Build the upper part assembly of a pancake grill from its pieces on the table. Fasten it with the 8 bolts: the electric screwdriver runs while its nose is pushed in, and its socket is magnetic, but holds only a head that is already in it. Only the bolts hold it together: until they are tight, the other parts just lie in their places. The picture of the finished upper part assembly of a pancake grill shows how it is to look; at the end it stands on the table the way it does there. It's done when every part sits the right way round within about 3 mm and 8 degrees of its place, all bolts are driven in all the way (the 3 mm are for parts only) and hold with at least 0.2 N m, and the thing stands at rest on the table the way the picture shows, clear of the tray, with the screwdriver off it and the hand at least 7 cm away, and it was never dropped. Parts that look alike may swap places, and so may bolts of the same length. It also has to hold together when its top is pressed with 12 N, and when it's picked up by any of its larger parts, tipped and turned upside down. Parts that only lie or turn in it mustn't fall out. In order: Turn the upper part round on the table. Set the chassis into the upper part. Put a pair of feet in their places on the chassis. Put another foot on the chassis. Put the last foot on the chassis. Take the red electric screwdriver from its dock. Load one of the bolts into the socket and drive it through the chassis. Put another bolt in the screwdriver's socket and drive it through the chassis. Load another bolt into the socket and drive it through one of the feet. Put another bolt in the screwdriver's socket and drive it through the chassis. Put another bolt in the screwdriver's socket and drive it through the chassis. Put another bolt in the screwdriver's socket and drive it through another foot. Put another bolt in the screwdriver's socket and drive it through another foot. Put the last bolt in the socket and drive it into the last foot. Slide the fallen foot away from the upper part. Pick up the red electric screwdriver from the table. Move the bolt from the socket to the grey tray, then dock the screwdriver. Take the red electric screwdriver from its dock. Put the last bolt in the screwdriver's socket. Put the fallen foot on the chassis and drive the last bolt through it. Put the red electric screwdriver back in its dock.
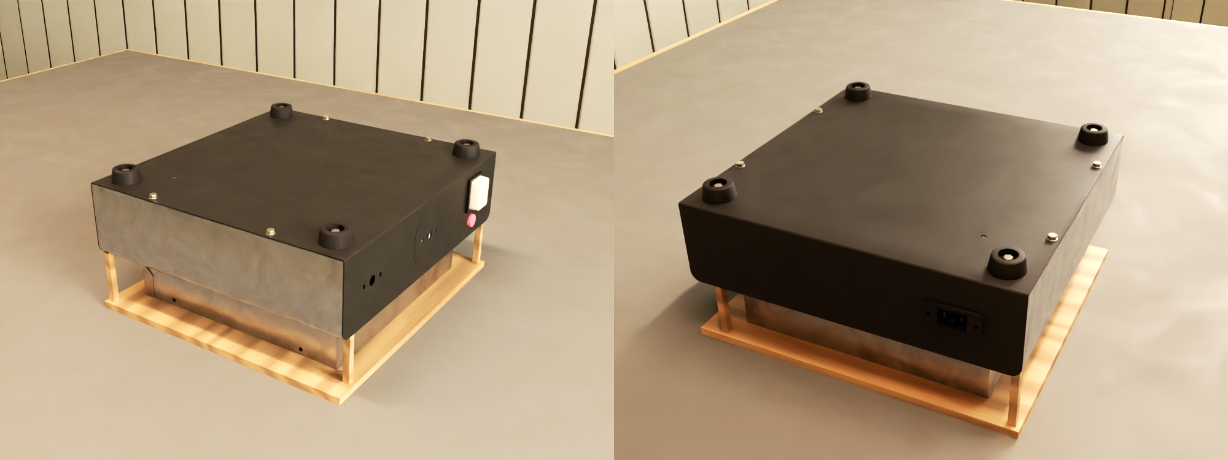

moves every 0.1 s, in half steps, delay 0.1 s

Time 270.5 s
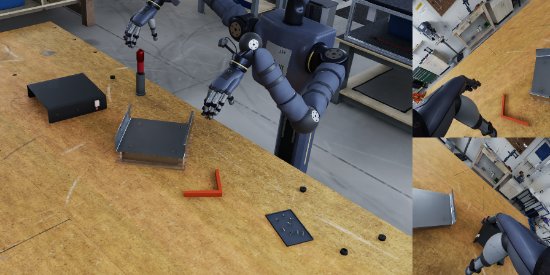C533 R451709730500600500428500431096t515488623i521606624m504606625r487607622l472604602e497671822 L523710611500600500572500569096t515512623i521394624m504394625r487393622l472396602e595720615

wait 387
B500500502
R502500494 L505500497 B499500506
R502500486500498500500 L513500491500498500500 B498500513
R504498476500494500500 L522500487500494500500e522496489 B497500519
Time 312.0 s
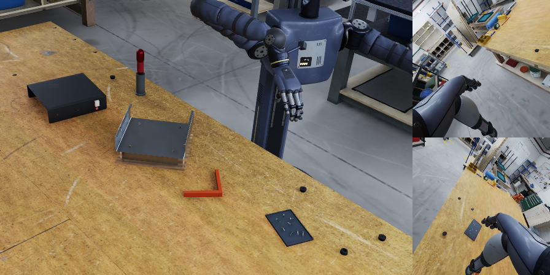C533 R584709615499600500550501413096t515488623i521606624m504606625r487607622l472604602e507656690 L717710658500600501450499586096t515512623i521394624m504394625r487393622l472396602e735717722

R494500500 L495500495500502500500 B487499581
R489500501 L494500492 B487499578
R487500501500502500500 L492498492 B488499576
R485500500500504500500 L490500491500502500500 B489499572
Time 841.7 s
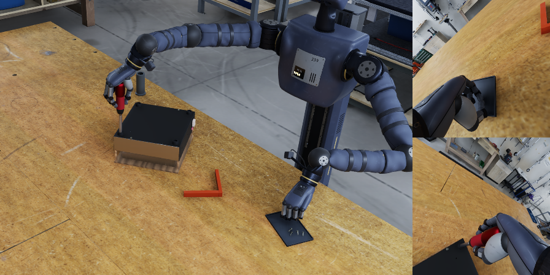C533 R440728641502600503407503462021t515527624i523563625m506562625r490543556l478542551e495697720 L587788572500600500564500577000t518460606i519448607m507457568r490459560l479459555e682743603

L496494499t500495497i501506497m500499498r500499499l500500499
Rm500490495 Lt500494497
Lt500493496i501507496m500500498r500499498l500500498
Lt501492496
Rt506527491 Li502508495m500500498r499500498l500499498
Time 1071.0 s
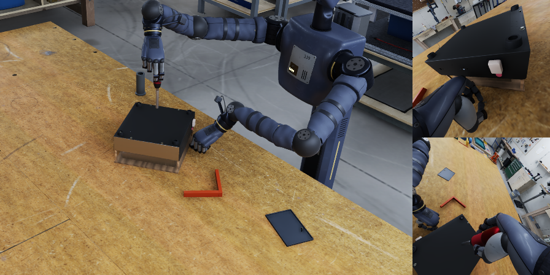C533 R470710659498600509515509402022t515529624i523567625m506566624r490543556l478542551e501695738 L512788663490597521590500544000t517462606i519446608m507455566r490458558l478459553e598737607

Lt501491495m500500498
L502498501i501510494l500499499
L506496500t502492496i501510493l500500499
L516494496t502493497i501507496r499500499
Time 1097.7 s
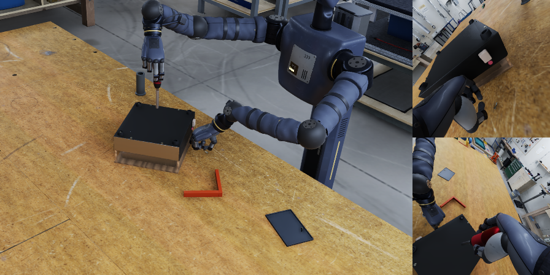C533 R470710659498600509515509402022t515529624i523567625m506566624r490543556l478542551e501694738 L513784655500600500599500487000t518464606i519442608m506456571r490460564l478460556e598723599

hold
Ll500500501
hold
hold
Ll501500501
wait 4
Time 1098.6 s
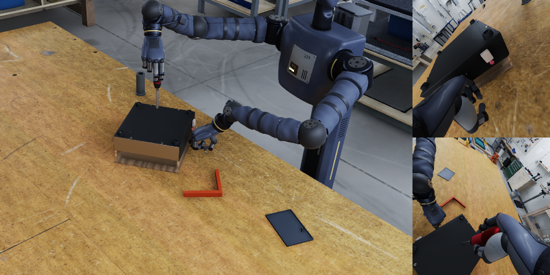C533 R470710659498600509515509402022t515529624i523567625m506566624r490543556l478542551e501694738 L513783655500600500599500487003t518466607i518441608m506456574r490460566l479460559e599723599

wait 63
L502498501500498500500
L504498499500494500500
L506498500500488500500
L508498502500482500500
L509498505500474500500
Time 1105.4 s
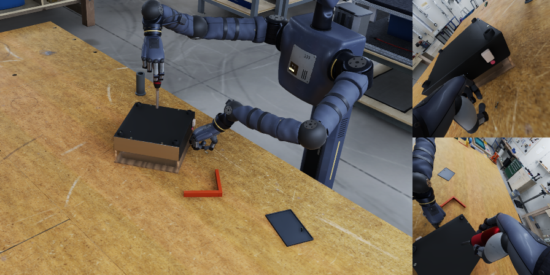C533 R470710659498600509515509402022t515529624i523567625m506566624r490543556l478542551e501694738 L514783654500600500600500492003t518466607i518441608m506456574r490460566l479460559e599724599

L512500503500468500500
L512500503500466500500
L512500501500466500500e491510512
L514498502498466499500
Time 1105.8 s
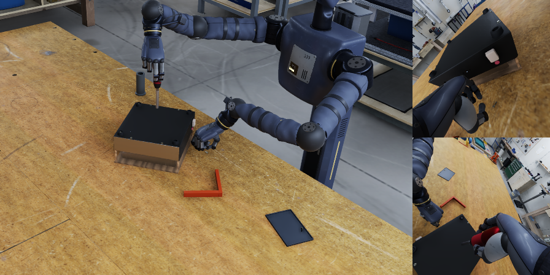C533 R470710659498600509515509402022t515529624i523567625m506566624r490543556l478542551e501694738 L516783655500600500599500514003t518466607i518441608m506456574r490460566l479460559e598727601

L514500502498464499500
L513500504500464500500
L512498501500466500500
L512498501498468499500
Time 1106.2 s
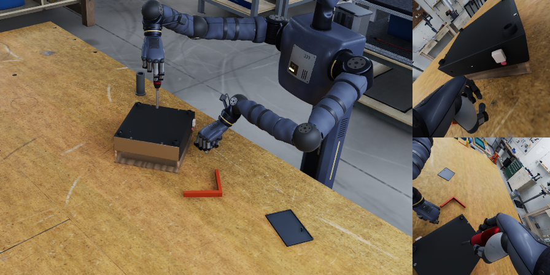C533 R470710659498600509515509402022t515529624i523567625m506566624r490543556l478542551e501694738 L519783655500600500592500539003t518466607i518441608m506456574r490460566l479460559e596730604

L512500503498472499500
L508500502500478500500e488504513
L504500501500484500500
L502500499500490500500
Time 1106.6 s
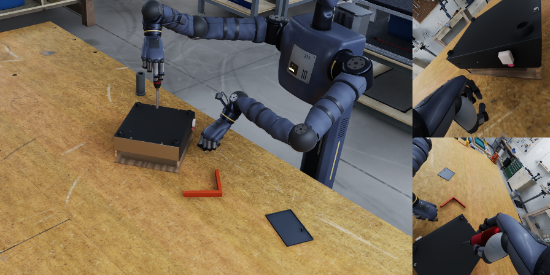C533 R470710659498600509515509402022t515529624i523567625m506566624r490543556l478542551e501694738 L521783656500600500582500557003t518466607i518441608m506456574r490460566l479460559e594732608

hold
hold
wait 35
L501500502
L499504504
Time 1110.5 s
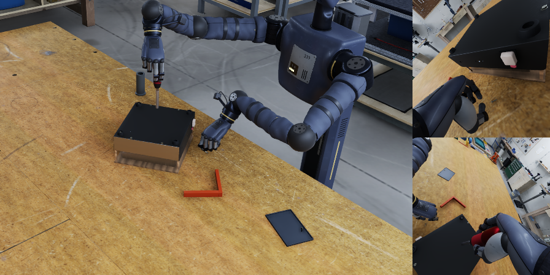C533 R470710659498600509515509402022t515529624i523567625m506566624r490543556l478542551e501694738 L521783656500600500579500561003t518466607i518441608m506456574r490460566l479460559e593732608

L496510507
L493518511500502500500
L492522514
L492524514500502500500
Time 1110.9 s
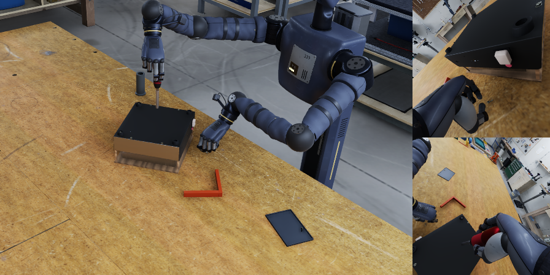C533 R470710659498600509515509402022t515529624i523567625m506566624r490543556l478542551e501694738 L520786657500600500580500560003t518466607i518441608m506456574r490460566l479460559e593734610

L492520514
L493518509
L496514505
L499510502
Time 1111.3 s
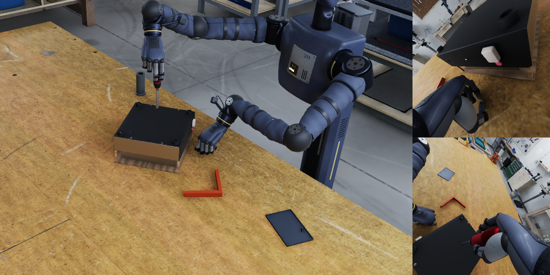C533 R470710659498600509515509402022t515529624i523567625m506566624r490543556l478542551e501694738 L518790660500600500580500560003t518466607i518441608m506456574r490460566l479460559e591736613

L501506502
L501508502
Li500499501
hold
L502508501
Li499499501
hold
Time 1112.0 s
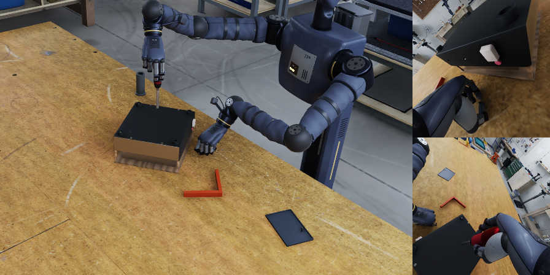C533 R471710659498600509515509402022t515529624i523567625m506566624r490543556l478542551e501694738 L518791660499600500580500560002t518466606i519441607m506456574r490460566l479460559e591737613

hold
Lt500497500i500502501
Lt500496500i500504501
hold
Lt500497500i500504501
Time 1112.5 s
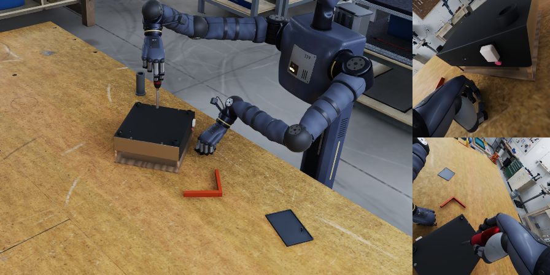C533 R470710659498600509515509402022t515529624i523567625m506566624r490543556l478542551e501695738 L518791660499600500580501560000t518463606i518442607m506456574r490460566l479460559e591737613

Li501504500
Li501504500
Lt500497500i501505500
Lt500497500
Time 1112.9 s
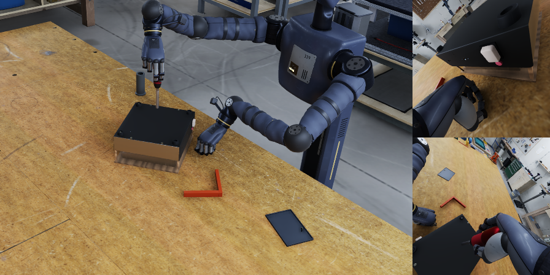C533 R470710659498600509515509402022t515529624i523567625m506566624r490543556l478542551e501694738 L518791659499600500580501560000t518461606i519445607m506456574r490460566l479460559e591737613

Lt500496500i500504500
Lt500499499i500502499r500500499
Lt500498498i500503498m500500498r500500498l500500498
Lt501497498i501504498m500500497r500500497
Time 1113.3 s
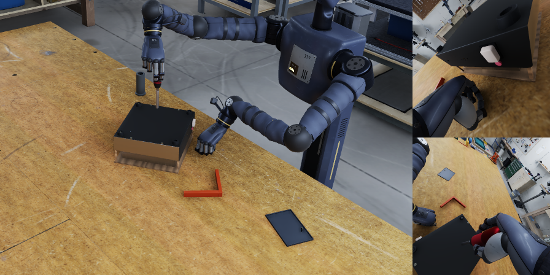C533 R470710659498600509515509402022t515529624i523567625m506566624r490543556l478542551e501694738 L518791660499600500580501560000t517459606i519445607m506456574r490460566l479460559e591737613

Lm500500497r500500497l500500497
L505502504m500500497r500500497
L505498504i500504499r500499498
L503494503t500498499l500500499
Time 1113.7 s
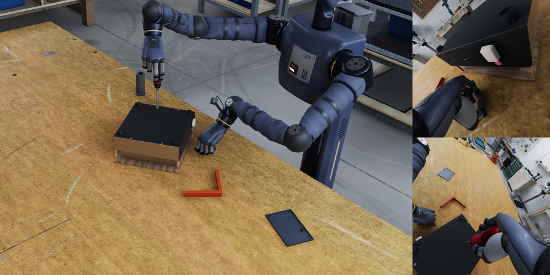C533 R470710659498600509515509402022t515529624i523567625m506566624r490543556l478542551e501694738 L518791660500600500580500560000t518458605i519446607m506456570r490460562l479460556e591737613

L500488500
L500486500i501504498m500500499r500500499
L502488501t500496498i501505497l500500499e495488496
Lm500500498r500500498l500499499
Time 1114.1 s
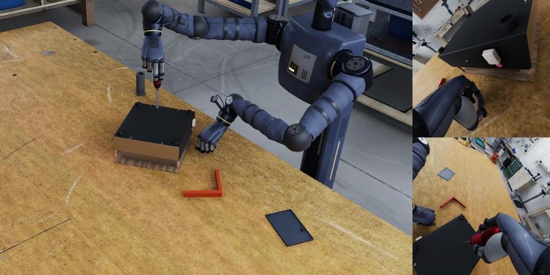C533 R470710659498600509515509402022t515529624i523567625m506566624r490543556l478542551e501694738 L518789660500600500580500560000t518459606i519446608m506456569r490459561l479460556e591736613

Lt500495498i501506497r500499498l500499498
L502498501t501494497m500500498
Li502507496m500499498r500499498
Lt501493496i502508495m500499498l500500499
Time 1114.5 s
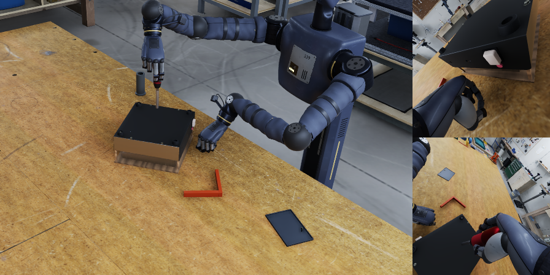C533 R470710659498600509515509402022t515529624i523567625m506566624r490543556l478542551e501694738 L519788660500600500580500560000t518459606i519446608m506456567r490458559l478459554e591735612

L500500500t501492496m500499498r499499498l500499498
Lt501491495i500509494m500500498
L506500500m500500498r500499498
L513498497
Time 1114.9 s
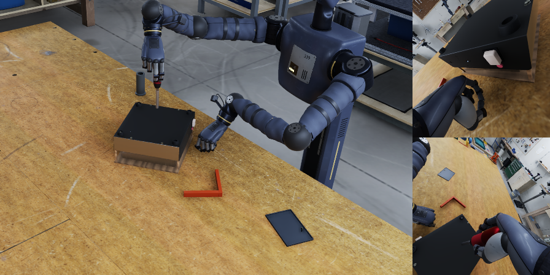C533 R470710659498600509515509402022t515529624i523567625m506566624r490543556l478542551e501694738 L519788660500600500580500560000t518459606i522447608m506455564r490457557l478458552e591735612

L524496488500496500500
L533496478500492500500l500500499
L543498466500484500500
L548500453500478500500
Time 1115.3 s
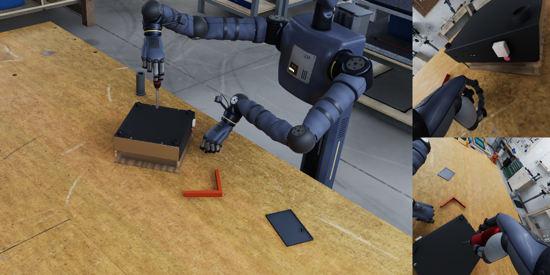C533 R470710659498600509515509402022t515529624i523567625m506566624r490543556l478542551e501695738 L524788657500600500578500563000t518459606i522447608m506455563r490457556l478458551e594735610

L551500442500472500500e540502469
L553500436499466498500
L553500434499464498500t502491495i499509494
L553500436500466500500
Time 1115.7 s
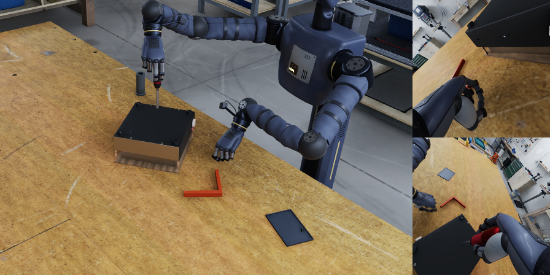C533 R470710659498600509515509402022t515529624i523567625m506566624r490543556l478542551e501694738 L535788644501600500562500579000t518459606i522447608m506455563r490457556l478458551e602736603

L553498434500466500500e548498470
L554498432500466500500
L554498432500464500500
L553500434499464498500
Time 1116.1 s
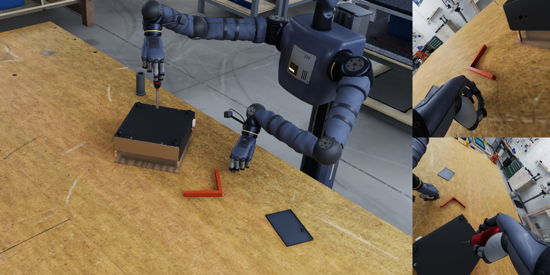C533 R470710659498600509515509402022t515529624i523567625m506566624r490543556l478542551e501695738 L547787630500600500540500592000t518459606i519447608m506455563r490457556l478458551e613737597

L550500437499468498500e545492479
L546502444500470500500
L536504454500476500500
L526510466500482500500
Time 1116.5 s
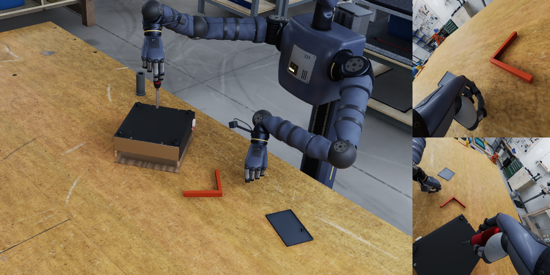C533 R470710659498600509515509402022t515529624i523567625m506566624r490543556l478542551e501694738 L557788617500600500517500599000t518459606i519447608m506455563r490457556l478458551e624736592

L514512481498490499500
L506510493498496499500
L503508497
hold
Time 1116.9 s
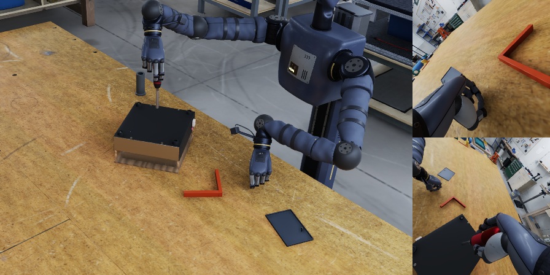C533 R470710659498600509515509402022t515529624i523567625m506566624r490543556l478542551e501695738 L560790613500600500511500599000t518459606i519447608m506455563r490457556l478458551e628736592

Rt500517494 L500502500
Lt501493496i501507495
Lt500498499i500502499
Lt500501500i500499500
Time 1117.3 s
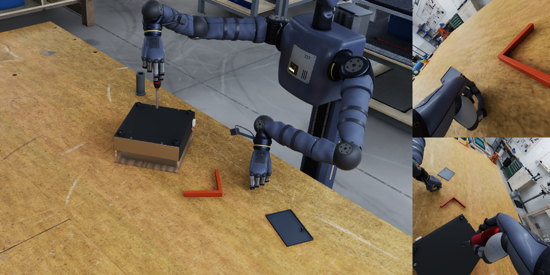C533 R470710659498600509515509402022t515529623i523566625m506566624r490543556l478542551e501695738 L560790613500600500511500599000t518459606i519447608m506455563r490457556l478458551e628737592

Lt500502500i500498500
Lt500504500i500496500
Lt500506500i499494500m500500502r500501502l500501501
Rt501518494 Lm500501506r500503503l501501504
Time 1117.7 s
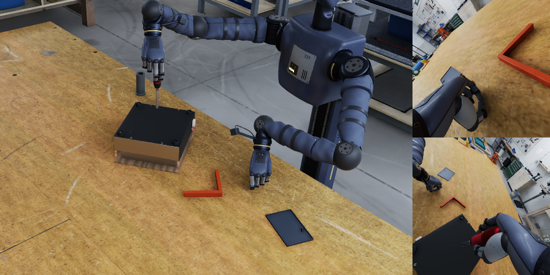C533 R470710659498600509515509402022t515529623i523566625m506566624r490543556l478542551e501695738 L560790613500600500511500599000t518462607i519444608m506455563r490457556l478458551e628737592

Lm500502507r500502506l500501503
Lm500501507r500500505l501501505
Lm500500505r500500503
Lm500500502r500500502l500500503
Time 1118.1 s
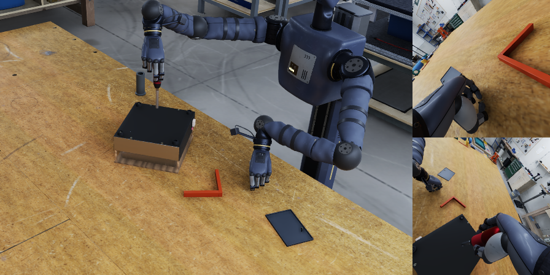C533 R470710659498600509515509402022t515529623i523566625m506566624r490543556l478542551e501695738 L560790613500600500511500599002t518466606i518440608m506457571r490459562l478460555e628737592

L500494500500504500500m500500502r500500502l500500502
L502486499500510500500r500500502
L502476499500522500500r500500502l500500501
L501472498500532500500m500499501l500500501e522468481
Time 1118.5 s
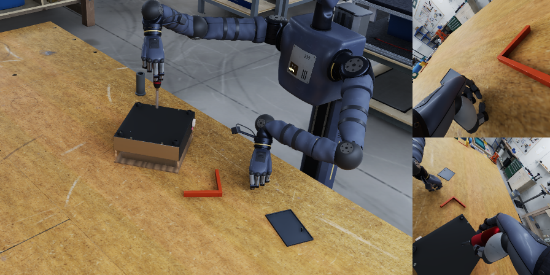C533 R470710659498600509515509402022t515529623i523566625m506566624r490543556l478542551e501695738 L560789613500600500516500599002t518466606i518440608m506457573r490459564l478460558e629736591

Rt502518494 L500478500500536500500r500501502l501501501
L500484500500538500500l501501501
L500488500502538501500
L500490500502542501500
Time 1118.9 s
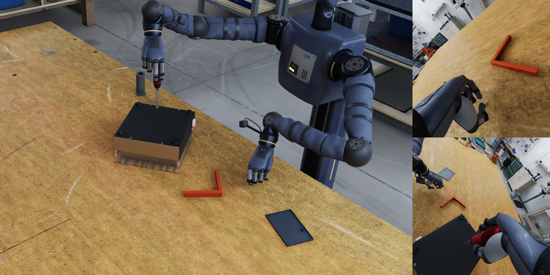C533 R470710659498600509515509402022t515529623i523566625m506566624r490543556l478542551e501694738 L560784613501600500542500591003t518466606i518440608m506456574r490460566l479461559e634730588

L502494501500564500500
L502496501500586500500e574452481
L504498499500598500500
L502498501502600501500
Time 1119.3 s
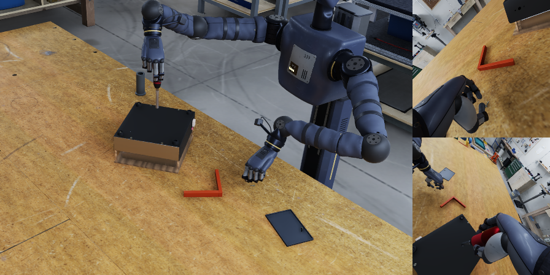C533 R470710659498600509515509402022t515529623i523566625m506566624r490543556l478542551e501694738 L560783613501600500582499558003t518466606i518440608m506456574r490460566l479461559e645723584

L502498501502592501500e546450492
L500498500501582502500
L498498499501574502500
L499500498502568501500
